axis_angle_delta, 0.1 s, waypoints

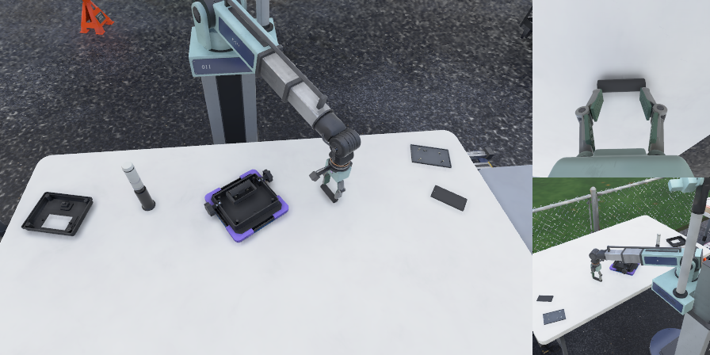R 628 361 39, 0 0 -100, -91 -41 0, 60. Base. Camera 1258 71 949, -61 5 -79, 9 100 0

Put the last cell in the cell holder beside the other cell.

position: 0.0 0.0 -0.5
